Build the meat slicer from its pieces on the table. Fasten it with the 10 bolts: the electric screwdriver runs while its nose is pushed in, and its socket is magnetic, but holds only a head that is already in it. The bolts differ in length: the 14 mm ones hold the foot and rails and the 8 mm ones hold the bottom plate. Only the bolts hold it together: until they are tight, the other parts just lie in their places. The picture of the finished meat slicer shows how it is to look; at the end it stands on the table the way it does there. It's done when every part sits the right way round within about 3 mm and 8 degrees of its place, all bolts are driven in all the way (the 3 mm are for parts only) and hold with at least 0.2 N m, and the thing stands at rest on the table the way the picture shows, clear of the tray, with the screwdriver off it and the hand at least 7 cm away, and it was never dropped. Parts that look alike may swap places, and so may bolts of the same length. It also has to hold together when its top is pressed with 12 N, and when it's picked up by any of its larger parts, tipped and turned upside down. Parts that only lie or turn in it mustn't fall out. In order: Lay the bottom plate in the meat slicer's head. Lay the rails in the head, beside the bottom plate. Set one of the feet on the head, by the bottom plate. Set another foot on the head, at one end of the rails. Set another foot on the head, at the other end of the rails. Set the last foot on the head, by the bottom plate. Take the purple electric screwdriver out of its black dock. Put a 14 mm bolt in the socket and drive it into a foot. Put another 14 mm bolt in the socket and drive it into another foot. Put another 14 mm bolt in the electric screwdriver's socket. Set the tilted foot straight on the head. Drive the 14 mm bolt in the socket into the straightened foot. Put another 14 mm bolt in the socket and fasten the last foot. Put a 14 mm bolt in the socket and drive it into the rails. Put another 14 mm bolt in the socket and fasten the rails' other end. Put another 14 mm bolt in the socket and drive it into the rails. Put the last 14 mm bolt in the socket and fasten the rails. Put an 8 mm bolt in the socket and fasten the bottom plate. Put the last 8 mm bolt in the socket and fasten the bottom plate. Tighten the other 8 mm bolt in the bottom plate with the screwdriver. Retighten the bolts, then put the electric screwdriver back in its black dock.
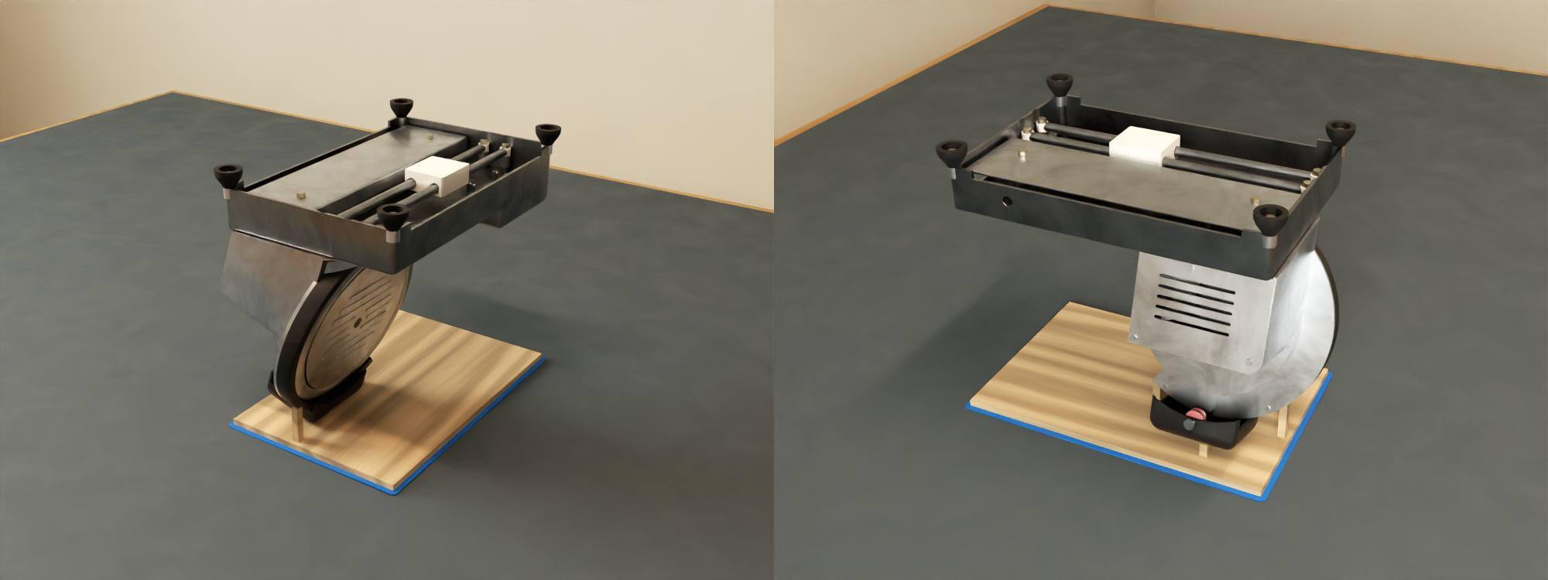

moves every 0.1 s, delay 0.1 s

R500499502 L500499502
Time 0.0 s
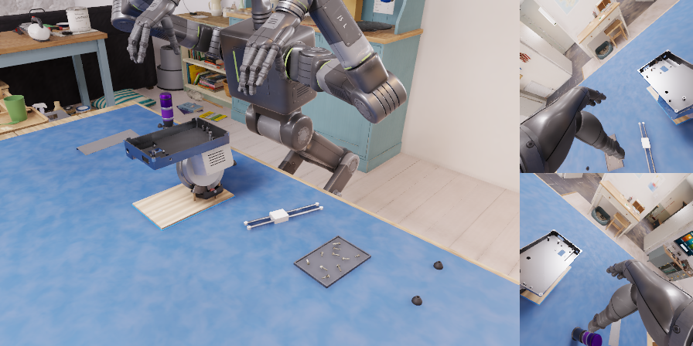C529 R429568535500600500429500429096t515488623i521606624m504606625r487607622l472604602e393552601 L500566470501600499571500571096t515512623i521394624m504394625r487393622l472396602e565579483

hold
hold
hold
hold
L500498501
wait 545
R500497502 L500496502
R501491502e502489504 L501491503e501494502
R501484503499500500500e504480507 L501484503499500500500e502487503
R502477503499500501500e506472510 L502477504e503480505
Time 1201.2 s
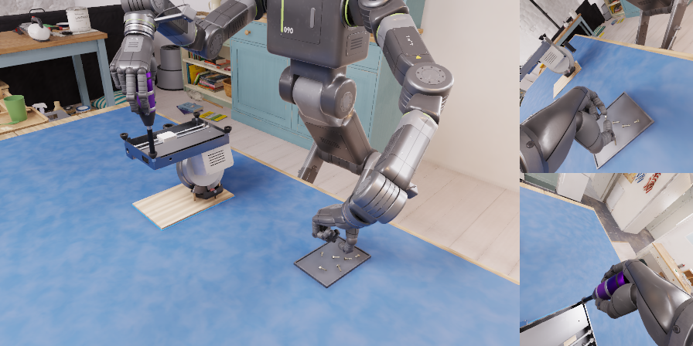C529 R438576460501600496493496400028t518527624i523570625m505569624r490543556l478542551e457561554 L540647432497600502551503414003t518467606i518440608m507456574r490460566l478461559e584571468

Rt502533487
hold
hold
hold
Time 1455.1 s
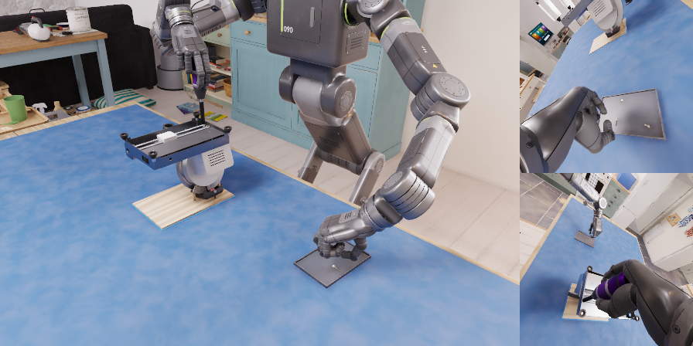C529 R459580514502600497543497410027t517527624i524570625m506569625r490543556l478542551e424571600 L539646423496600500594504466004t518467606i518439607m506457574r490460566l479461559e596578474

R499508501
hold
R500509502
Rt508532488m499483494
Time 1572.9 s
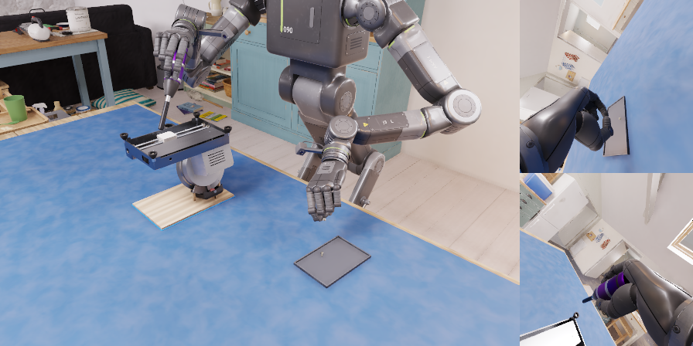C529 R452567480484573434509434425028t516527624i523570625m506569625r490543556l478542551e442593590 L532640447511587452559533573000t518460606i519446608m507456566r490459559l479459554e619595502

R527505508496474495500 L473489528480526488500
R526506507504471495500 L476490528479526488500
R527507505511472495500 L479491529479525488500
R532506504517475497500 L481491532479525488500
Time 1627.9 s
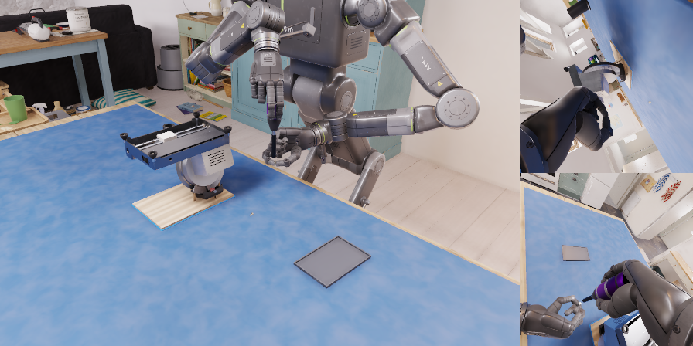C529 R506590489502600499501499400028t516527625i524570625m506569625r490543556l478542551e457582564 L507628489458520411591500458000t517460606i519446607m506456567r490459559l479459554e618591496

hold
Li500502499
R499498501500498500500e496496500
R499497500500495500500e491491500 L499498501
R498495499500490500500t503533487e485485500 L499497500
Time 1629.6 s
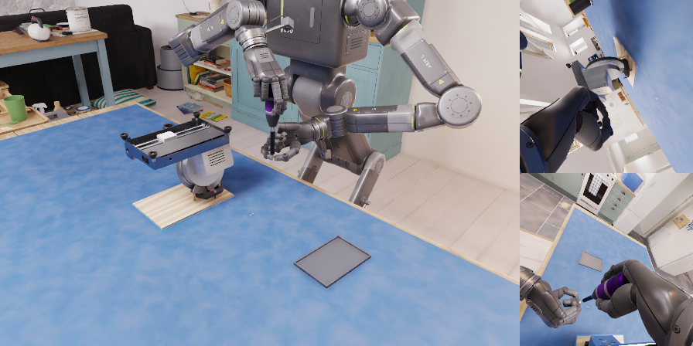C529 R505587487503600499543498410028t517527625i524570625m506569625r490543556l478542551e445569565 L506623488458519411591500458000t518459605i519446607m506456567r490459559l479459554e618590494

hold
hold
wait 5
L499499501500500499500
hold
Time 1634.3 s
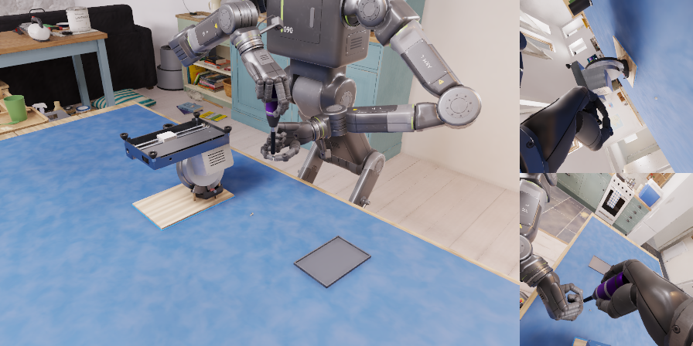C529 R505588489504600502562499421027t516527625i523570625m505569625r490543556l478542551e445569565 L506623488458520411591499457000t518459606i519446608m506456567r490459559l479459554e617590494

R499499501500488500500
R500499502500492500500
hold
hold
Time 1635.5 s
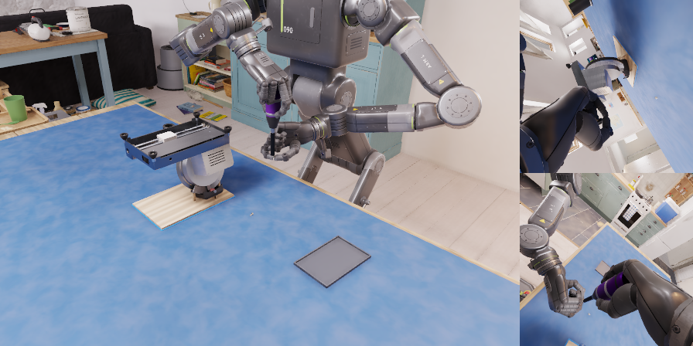C529 R505589489503600502575499433027t516527625i523570625m505569625r490543556l478542551e447569563 L506623488458520411591499458000t518459606i519446608m506456567r490459559l479459554e617590494

R501499503500490500500
R500498503500485500500
R499498503500484500500
R498498502500486500500
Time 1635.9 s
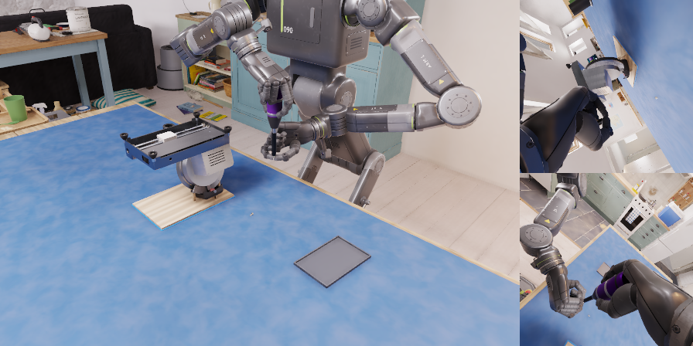C529 R506589489503600503580499440027t516527625i523570625m505569625r490543556l478542551e447568563 L506623488458520411591499458000t518459606i519446608m506456567r490459559l479459554e617590494

R497498501500491500500
R497498500500502500500
R498498500500513500500
R500498500500519500500
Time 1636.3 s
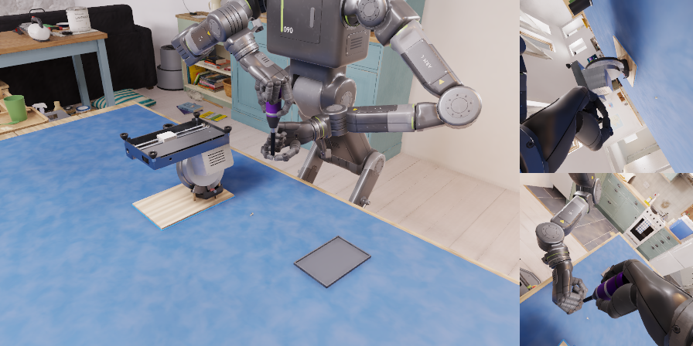C529 R505589489503600503586499450027t516527625i523570625m505569625r490543556l478542551e448568562 L506623488458520411591499458000t518459606i519446608m506456567r490459559l479459554e617590494

R501498501500521500500
R502498501499520500500
R501498502499520500500
R500498503500518500500
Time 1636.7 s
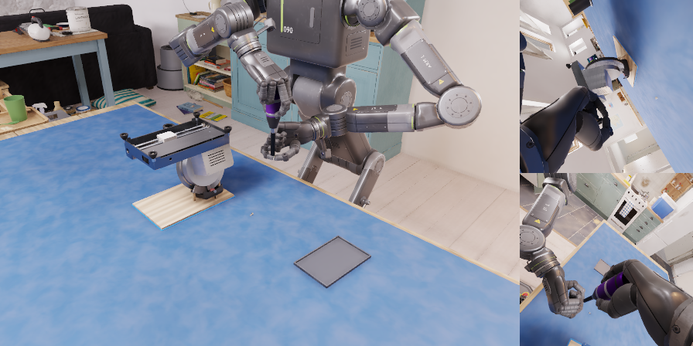C529 R505589489504600502570499428027t516527625i523570625m505569625r490543556l478542551e446569564 L506623488458520411591499457000t518459606i519446608m506456567r490459559l479459554e617590494

R499499503500512500500
R499499501500499500500
R499498500500487500500
R499497499500481500500
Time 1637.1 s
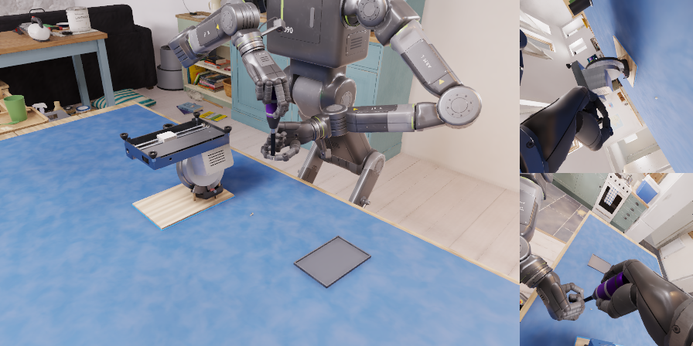C529 R505589489504600502558499419027t516527625i523570625m505569625r490543556l478542551e445570565 L506623488458520411591499458000t518459606i519446608m506456567r490459559l479459554e617590494

R500498500500479500500t503533487
R501499500500479500500
R501498501500481499500
R500498501499483499500i498484496
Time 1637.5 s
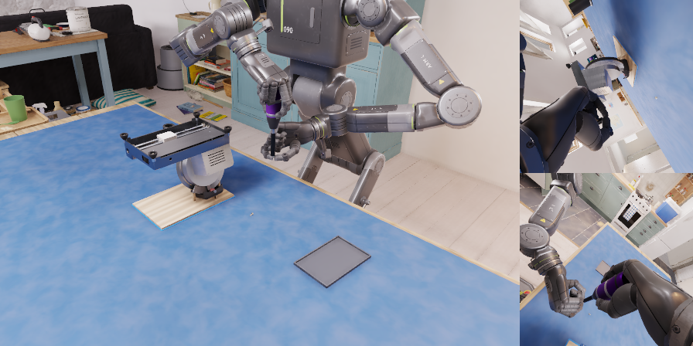C529 R505589489503600503578499437027t516527625i523570625m505569625r490543556l478542551e447568563 L506623488458520411591499458000t518459606i519446608m506456567r490459559l479459554e617590494

R500498502
R499498502500504500500t502533487
R499498502500513500500
R499499502500511500500
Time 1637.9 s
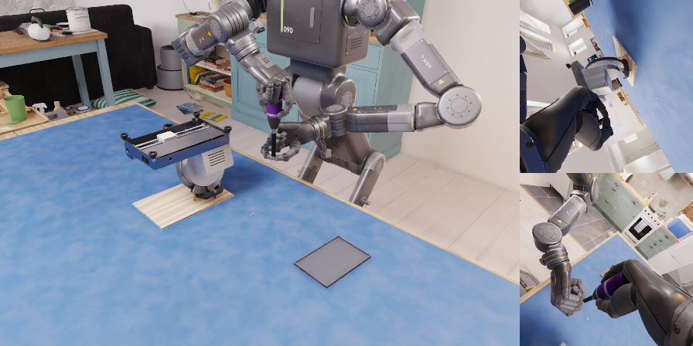C529 R506589489504600503585498447027t516527625i523570625m505569625r490543556l478542551e448568562 L506623488458520411591499458000t518459606i519446608m506456567r490459559l479459554e617590494

hold
Li500503498
hold
Ri498484495
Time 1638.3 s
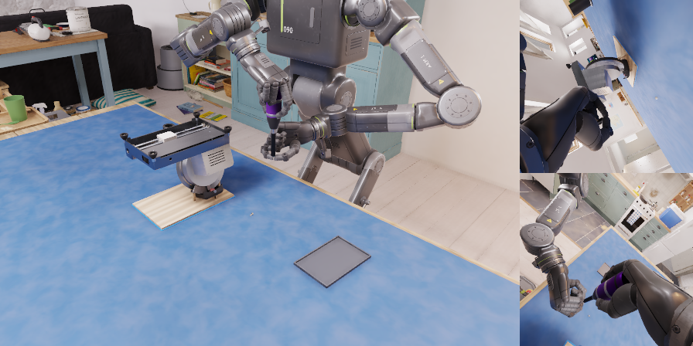C529 R505589489504600503579499439027t516527625i523570625m505569625r490543556l478542551e447569563 L506623488458520411591499458000t518459606i519446608m506456567r490459559l479459554e617590494

hold
Re518521498
hold
R500499501
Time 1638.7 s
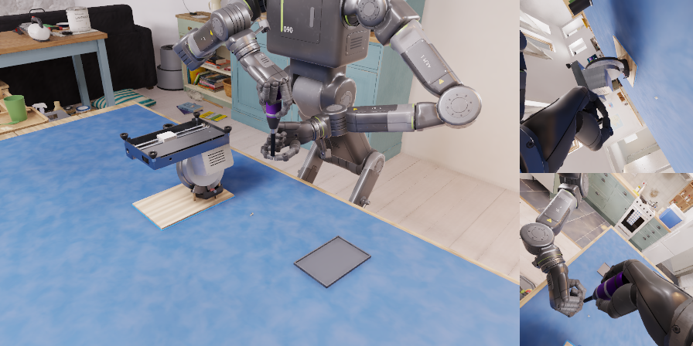C529 R506589489504600503580498439027t516527625i523569625m505569625r490543556l478542551e449571563 L506623488459520411591499458000t518459606i519446607m506456567r490459559l479459554e617589494

hold
hold
L499500501
L499502501t500499500
L500503501
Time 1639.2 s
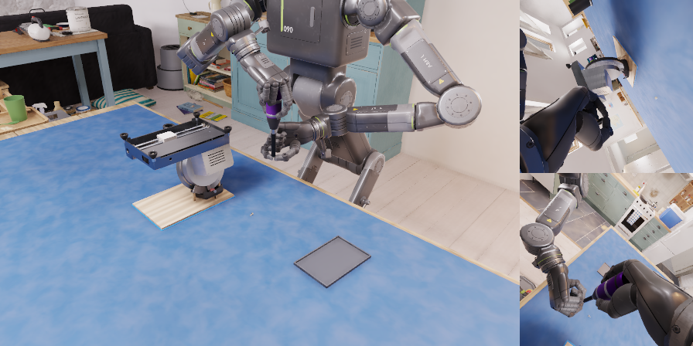C529 R505590489504600503580498439027t516527625i523569625m505569625r490543556l478542551e451574563 L506623488458520411591499458000t518459606i519446607m506456567r490459559l479459554e617589494

L500504501
L500504501
Rm501484494 L500505501
L500505502
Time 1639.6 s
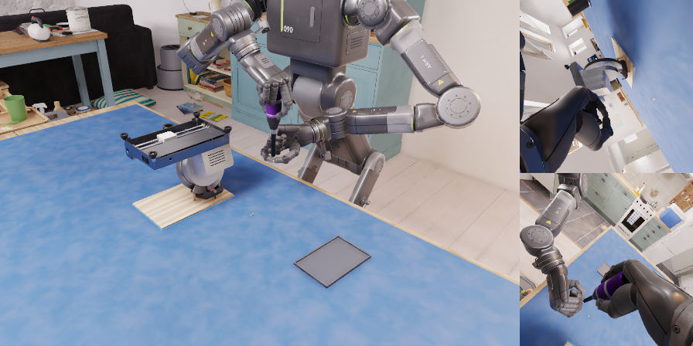C529 R505590489504600503580499439027t516527625i523569625m505569625r490543556l478542551e451574563 L506625488458519411591499457000t518459606i519446607m506456567r490459559l479459554e617590495

L501506504
L501504505
Rm499484493 L502503505
Rt503533487
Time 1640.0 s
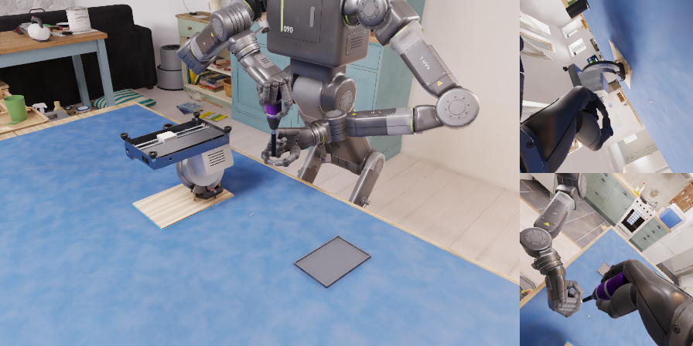C529 R505590489504600503580499439028t516527625i524569625m507569625r490543556l478542551e451574563 L506627489458520411590499457000t518459606i519446607m506456567r490459559l479459554e617591496

L500500502
hold
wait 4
Lt500498499
hold
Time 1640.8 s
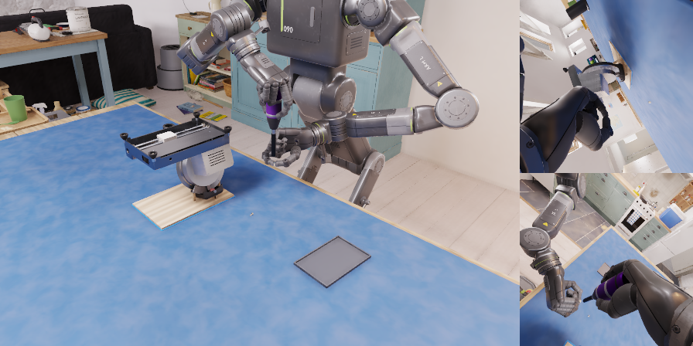C529 R505590489504600503580499439028t516527625i524569625m506569625r490543556l478542551e451574563 L507628489458520411591499457000t518460606i519446607m506456567r490459559l479459554e617591496

R500498501500502500500e497497500
R500497501500505500500e494494501
R499496500500508500500e490491502 L499497501
R499495500499511500500t504533487e488487503 L499495500
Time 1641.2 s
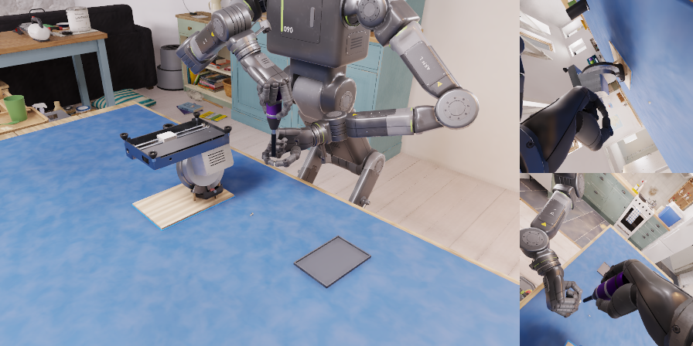C529 R506590489504600503578499437028t516527625i524569625m506569625r490543556l478542551e450573563 L507628489458520411591499457000t518459606i519446607m506456567r490459559l479459554e617592496

R499495499499514500500e488487503 L499493499
R499494499500516500500 L499491498
R499495499500517500500 L498491498
R499495499500517500500 L499491498
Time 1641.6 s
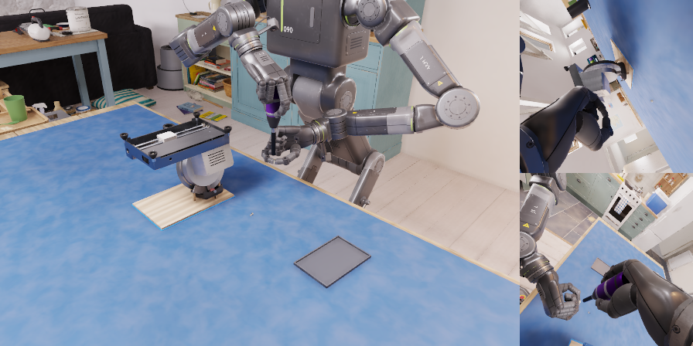C529 R505588488504600502565499424028t517527625i524569625m506569625r490543556l478542551e446569564 L506626489458520411591499457000t518459606i519446607m506456567r490459559l479459554e618591495

R499495499500515500500t502533487 L499493499
R499496500500512500500 L499495500
R500496500500509500500
R500497500500506500500
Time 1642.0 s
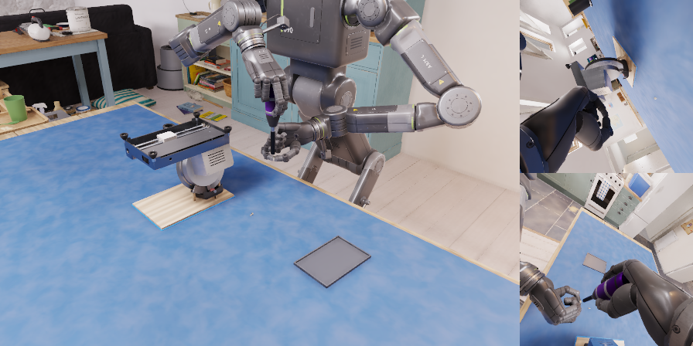C529 R505587487504600501548499412028t517527625i524569625m506569625r490543556l478542551e446569564 L506623488458520411591499458000t518459606i519446607m506456567r490459559l479459554e618590494

L500499501
R499498501
hold
hold
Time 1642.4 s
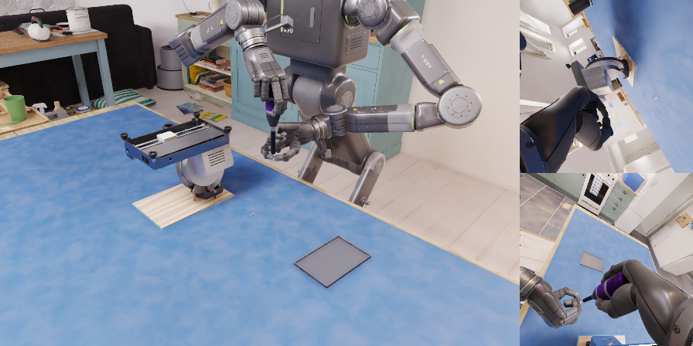C529 R505587487504600501543499410028t517527625i524569625m506569625r490543556l478542551e446569564 L506623488458520411591499458000t518459606i519446607m506456567r490459559l479459554e618590494

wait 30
Rt501533487
hold
Rt502533487
hold
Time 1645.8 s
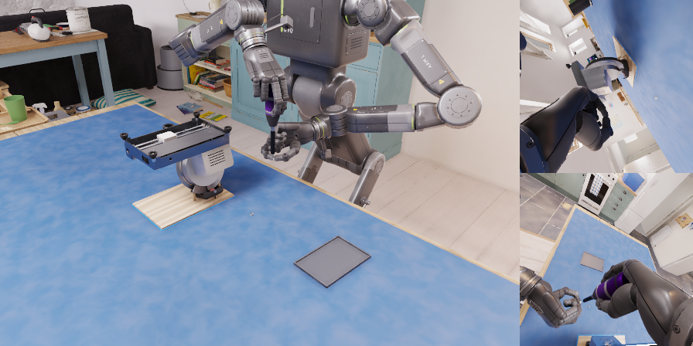C529 R505587487504600501543499410028t516527625i524569625m506569625r490543556l478542551e446569564 L506623488458520411591499458000t518459606i519446607m506456567r490459559l479459554e618590494

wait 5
Rt503533487
hold
R500498502
R501499504499501500500
R501500506
R501501506
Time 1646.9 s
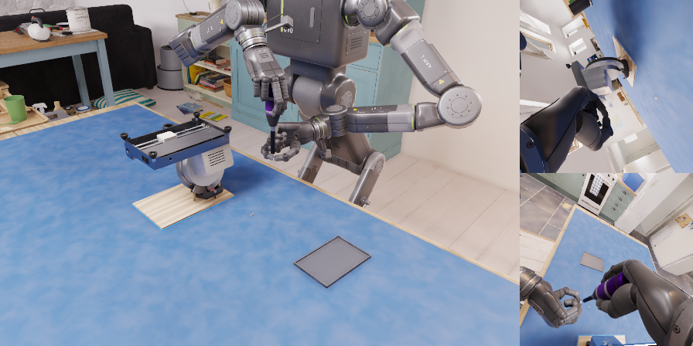C529 R505587488504600501543499410027t516527625i524569625m506569625r490543556l478542551e446569564 L506623488458520411591499458000t518459606i519446607m506456567r490459559l479459554e618590494

R501501505t504533487
hold
R500500502
R500501501
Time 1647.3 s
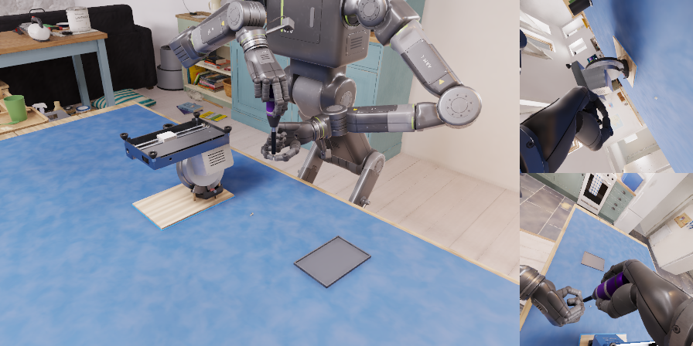C529 R506588489504600500542499409028t517527625i524569625m506569625r490543556l478542551e445570565 L506623488458520411591499458000t518459606i519446607m506456567r490459559l479459554e618590494

R499501501
R498500501t502533487
hold
R499499500
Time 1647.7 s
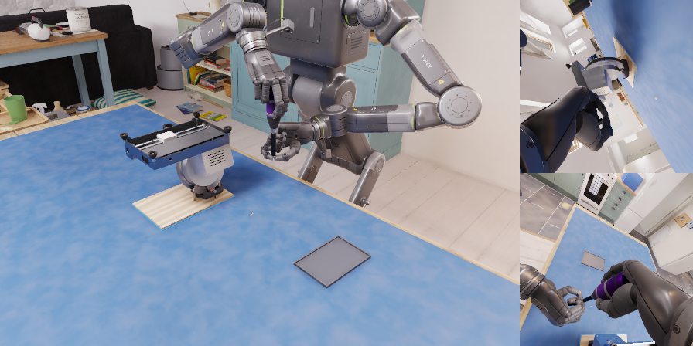C529 R505589489504600500542499409028t517527625i524569625m506569625r490543556l478542551e445571566 L506623488458520411591499458000t518459606i519446607m506456567r490459559l479459554e618590494

R501498499
R502498500
R502498502500497501500
R501499503500491501500
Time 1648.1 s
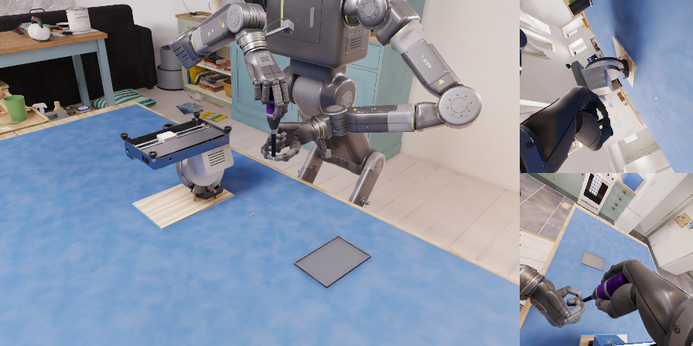C529 R506589489504600500542499409028t517527625i524569625m506569625r490543556l478542551e446571565 L506623488458520411591499458000t518459606i519446607m506456567r490459559l479459554e618590494

R500499503500485500500
R499498503499483499500
R498498502499483500500
R497498501500484500500
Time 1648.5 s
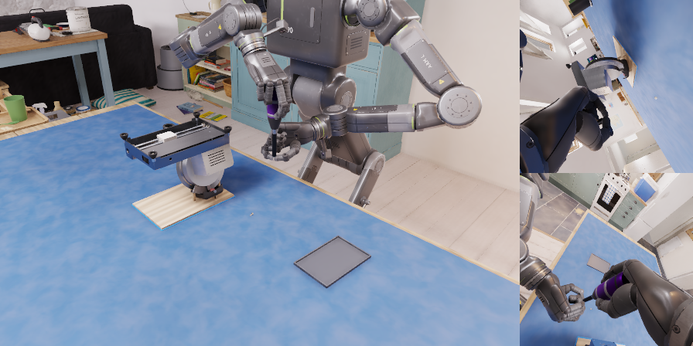C529 R506590490504600501557499418028t517527625i524569625m506569625r490543556l478542551e445570566 L506623488458520411591499458000t518459606i519446607m506456567r490459559l479459554e618590494

R497498500500484500500
R498498499500484500500
R499499499500483500500
R501498499500483500500
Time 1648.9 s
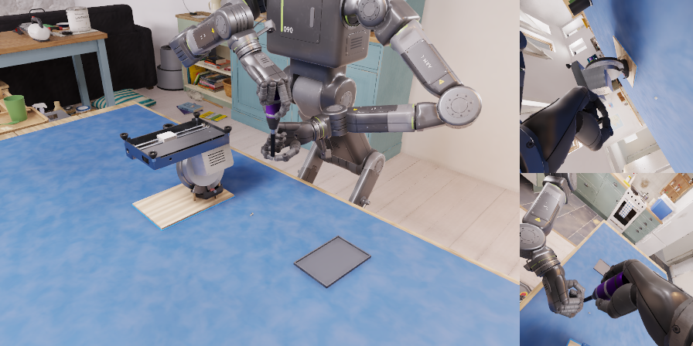C529 R505590489503600501574499433028t517527625i524569625m506569625r490543556l478542551e446569564 L506623488458520411591499458000t518459606i519446607m506456567r490459559l479459554e618590494

R502498499500489500500
R503498501500500499500
R501498503500510500500
R500498504500514500500
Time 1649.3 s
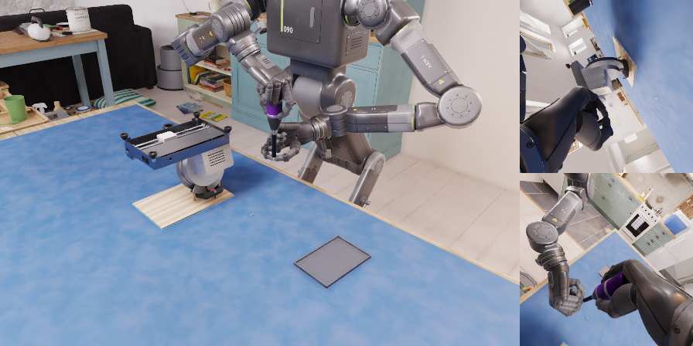C529 R506590488503600502583498444028t517527625i524569625m506569625r490543556l478542551e448568562 L506623488458520411591499458000t518459606i519446607m506456567r490459559l479459554e618590494

R499498504500514500500
R499499504500514500500
R497499503500514500500
R497498501499514500500
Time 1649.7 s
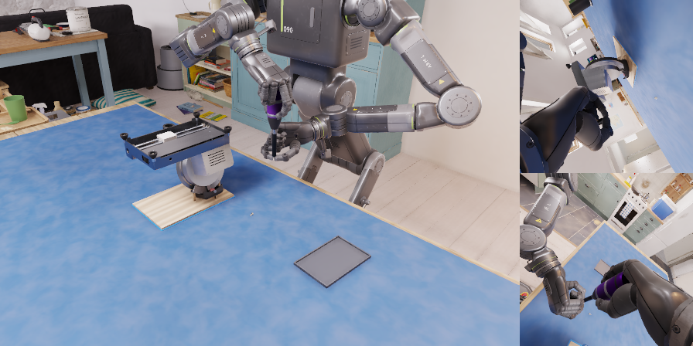C529 R506590490503600502571499429028t517527625i524569625m506569625r490543556l478542551e446570565 L506623488458520411591499457000t518459606i519446607m506456567r490459559l479459554e618590494

R497498499499514500500
R499499498500514500500
R500499499500513500500
R502498499500513500500
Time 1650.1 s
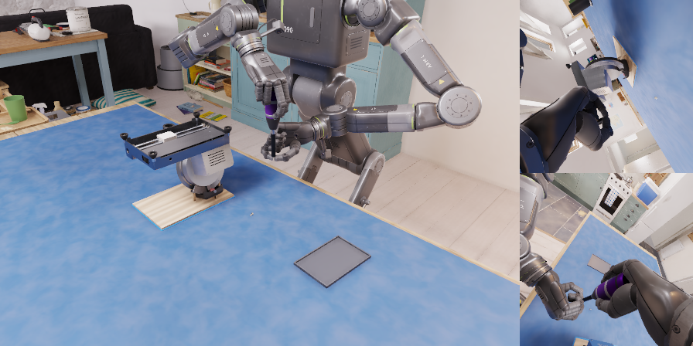C529 R505590489504600501556498417027t517526625i524569625m506569625r490543556l478542551e445571566 L506623488458520411591499458000t518459606i519446607m506456567r490459559l479459554e618590494

R503497501500514500500
R503498502500514500500
R502499503500514500500
R500499504499513500500
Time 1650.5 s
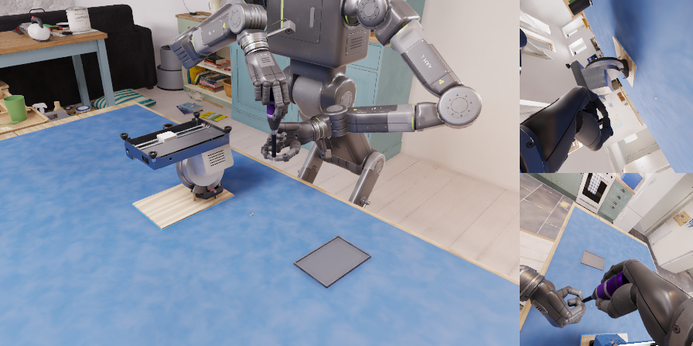C529 R506590489504600500539499408027t517526625i524569625m506569625r490543556l478542551e446571565 L506623488458520411591499458000t518459606i519446607m506456567r490458559l479459554e618590494

R499498504499513500500
R498498503500514500500
R498498501500514500500
R498498500500514501500
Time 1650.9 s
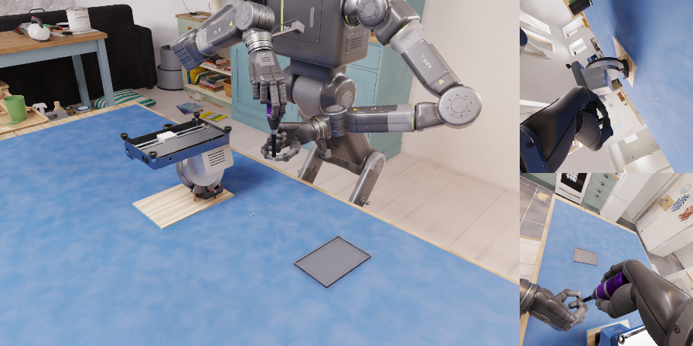C529 R506590490504600499521498402028t517526625i524569625m506569625r490543556l478542551e447572565 L506623488458520411590499457000t518459606i519446607m506456567r490459559l479459554e618590494

R499499500500513501500
R500498501500513500500
R500498501500514500500
R499498501500514500500
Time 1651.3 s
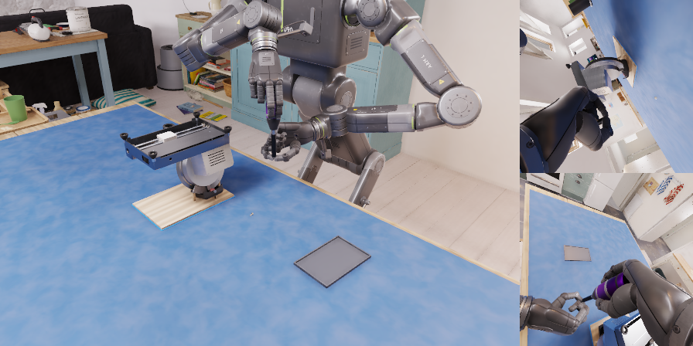C529 R506590490503600499502499400028t517526625i524569625m506569625r490543556l478542551e449572564 L506623488458520411591499458000t518459606i519446607m506456567r490459559l479459554e618590494

R499499501
R500499500500498500500
R500498500500489500500
R499498500500485500500
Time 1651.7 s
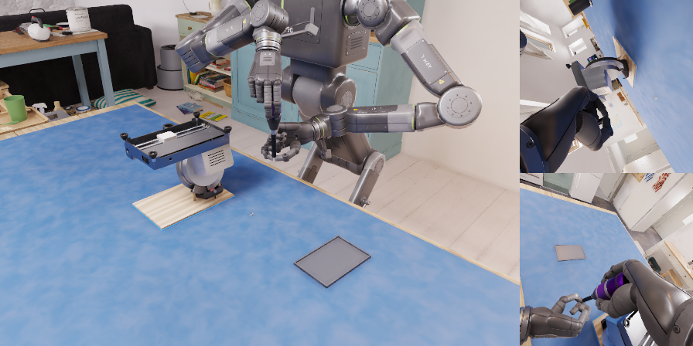C529 R506590489504600499492499400027t517526625i524569625m506569625r490543556l478542551e450573563 L506623488458520411591499458000t518459606i519446607m506456567r490459559l479459554e618590494

R499498501500484500500
R500498501499484500500
R500499501499484500500
R500499501500484500500 Li500502499
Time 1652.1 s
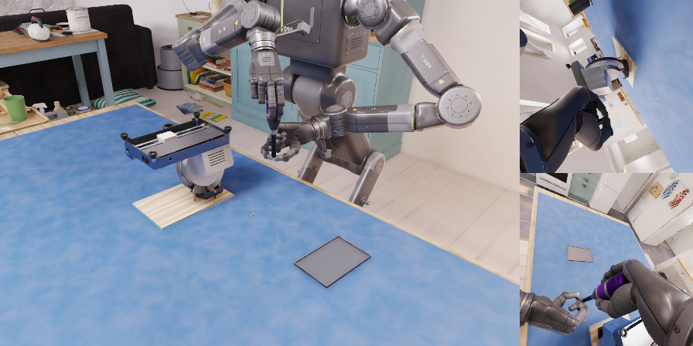C529 R506590489503600500513499401028t517526625i524569625m506569625r490543556l478542551e448572564 L506623488458519411591499458000t518459606i519446607m506456567r490459559l479459554e618590494

R499498501500487500500
R499498501
R499499501
hold
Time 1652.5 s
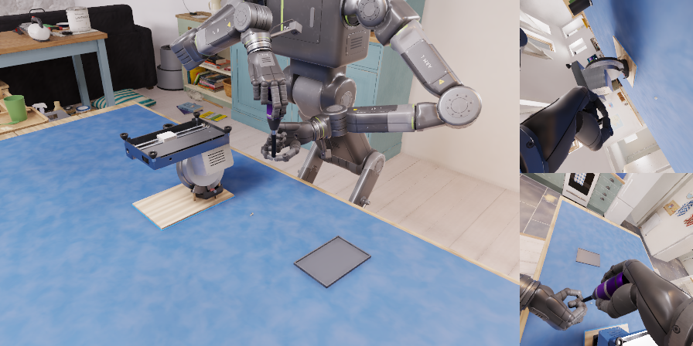C529 R506590489503600500530499405028t517526625i524569625m506569625r490543556l478542551e446572565 L506623488458519411591499458000t518459606i519446608m506456567r490459559l479459554e618590494

hold
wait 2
Re528535500
hold
L500499501
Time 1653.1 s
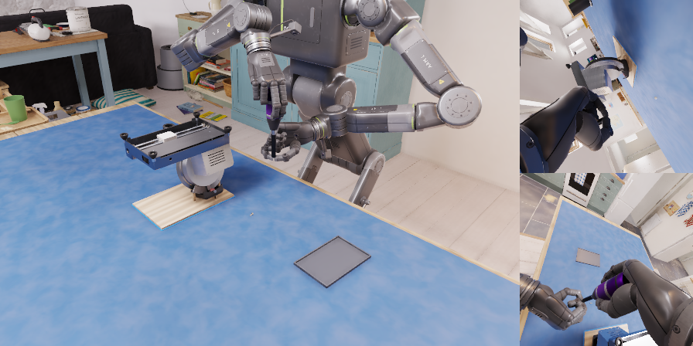C529 R506590489503600500530499405027t517527625i524569625m506569625r490543556l478542551e449576565 L506623488458519411591499458000t518459606i519446608m506456567r490459559l479459554e618590494

hold
hold
L499500501
L500501501
L500503501
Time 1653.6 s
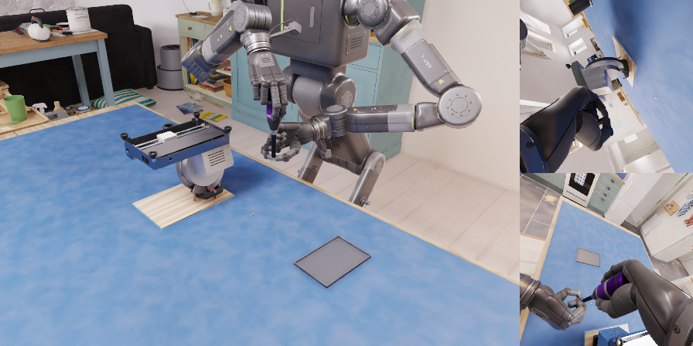C529 R506590489504600500530499404028t517526625i524569625m506569625r490543556l478542551e453581566 L506623488458519411591499458000t518459606i519446608m506456567r490459559l479459554e618590494

L500504501
L499505501
L500505502
L500506502
